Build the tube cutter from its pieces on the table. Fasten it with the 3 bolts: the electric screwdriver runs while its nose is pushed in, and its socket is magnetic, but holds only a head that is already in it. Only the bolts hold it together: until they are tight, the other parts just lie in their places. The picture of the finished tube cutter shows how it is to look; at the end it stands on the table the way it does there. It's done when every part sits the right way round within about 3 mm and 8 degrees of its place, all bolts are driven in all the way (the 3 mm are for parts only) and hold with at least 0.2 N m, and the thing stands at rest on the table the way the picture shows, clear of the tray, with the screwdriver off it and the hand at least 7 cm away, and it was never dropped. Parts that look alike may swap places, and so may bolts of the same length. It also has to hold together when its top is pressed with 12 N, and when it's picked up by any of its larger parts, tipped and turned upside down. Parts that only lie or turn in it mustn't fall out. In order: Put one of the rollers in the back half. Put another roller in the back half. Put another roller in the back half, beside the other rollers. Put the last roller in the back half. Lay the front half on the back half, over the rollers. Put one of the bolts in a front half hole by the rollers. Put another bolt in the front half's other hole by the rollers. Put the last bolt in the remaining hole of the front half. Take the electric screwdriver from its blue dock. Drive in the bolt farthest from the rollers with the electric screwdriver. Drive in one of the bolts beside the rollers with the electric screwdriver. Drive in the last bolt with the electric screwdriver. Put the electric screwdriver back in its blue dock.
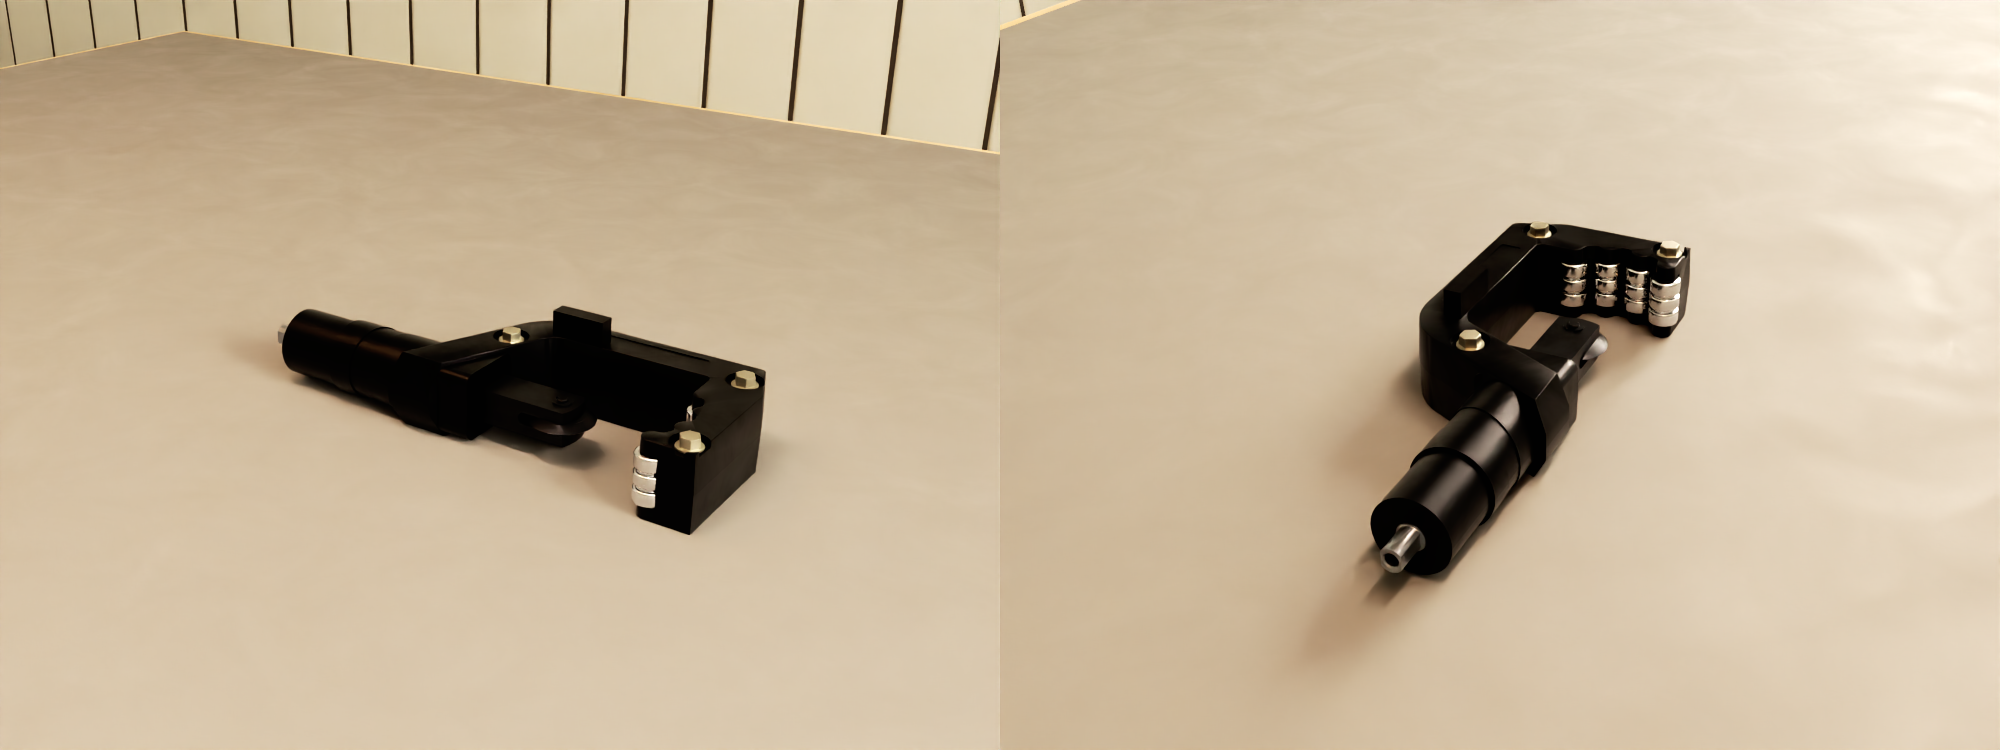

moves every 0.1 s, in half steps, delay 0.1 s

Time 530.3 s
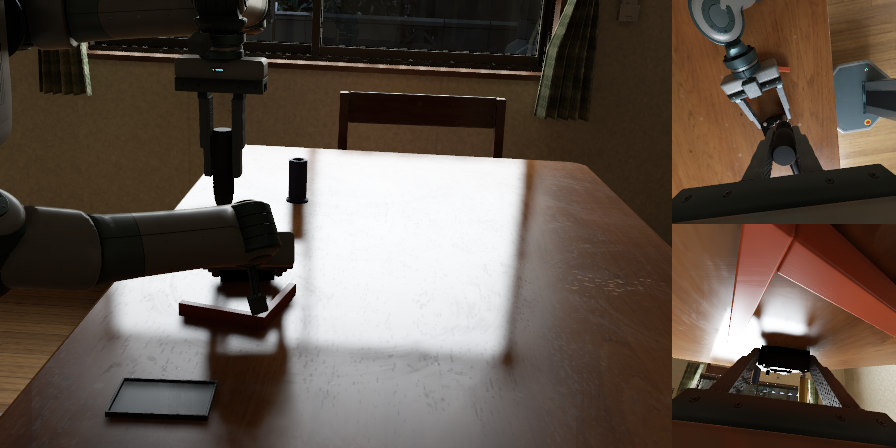C518 R470618546491553585401501489088e409569437 L460579542501600501400501508032e456521626

hold
L499506503
hold
L497506503
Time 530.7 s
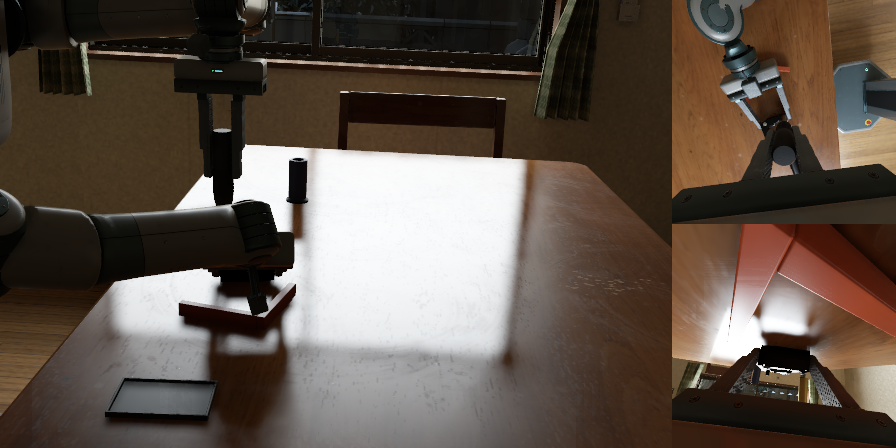C518 R470618546491553585401501489088e409569437 L460579542502600501400502508032e456521626

L496506502
hold
L496502502
hold
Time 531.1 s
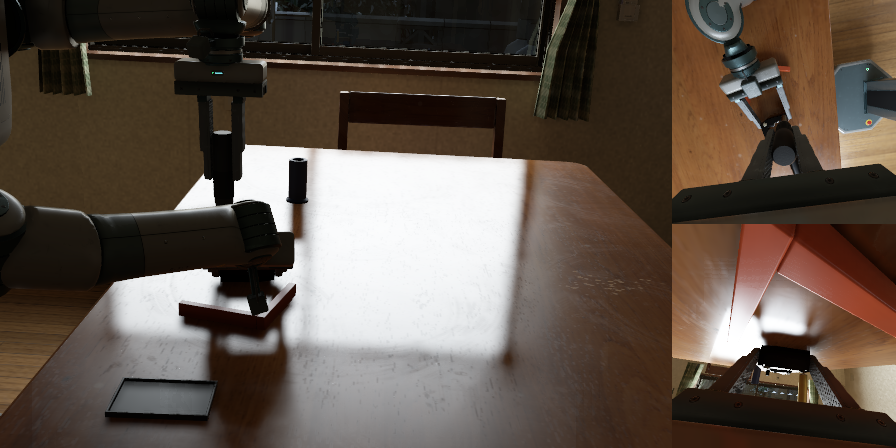C518 R470618546491553585401501489088e409569437 L460580542502600501400502508032e456521626

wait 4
L496506502
L496508502
L496508502
L496508502
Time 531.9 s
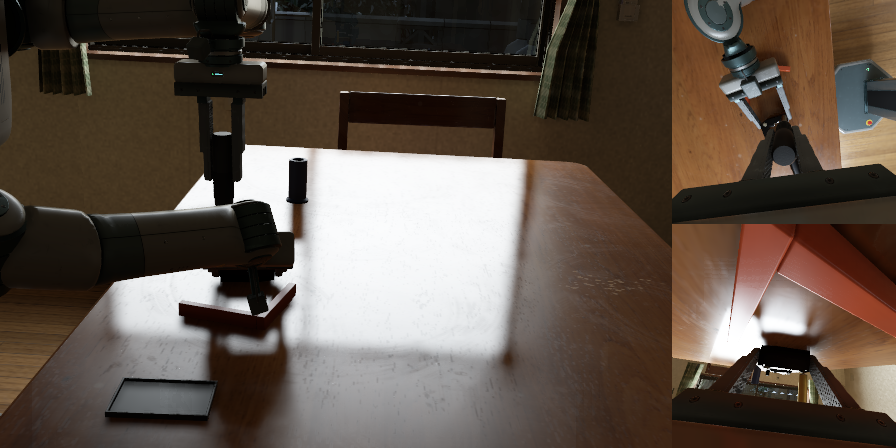C518 R470618546491553585401501489088e409569437 L460580542502600501400502508032e456522626

L496510502
hold
L496510502
hold
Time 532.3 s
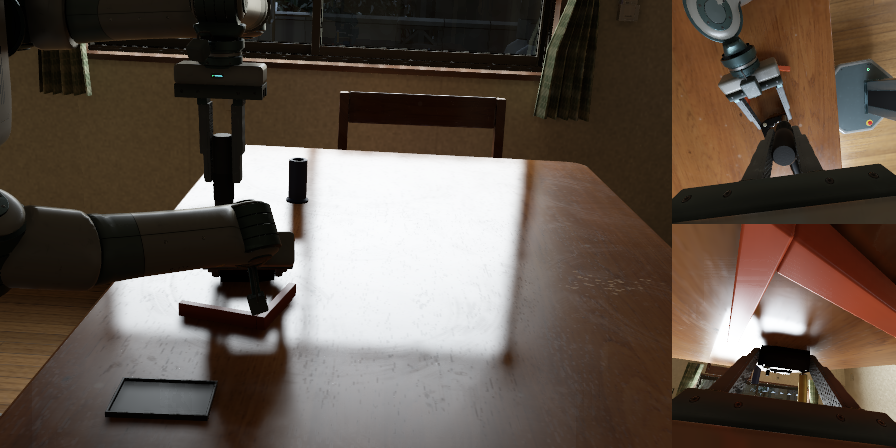C518 R470618546491553585401501489088e409569437 L461581542502600501400502508032e456522626

L496510502
hold
L496510502
L496512502
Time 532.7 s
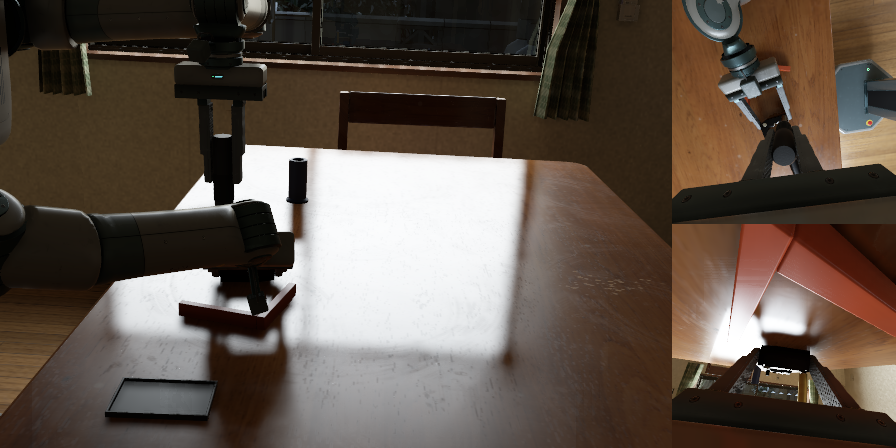C518 R470618546491553585401501489088e409569437 L460581542502600501400502508032e456522626

hold
hold
hold
hold
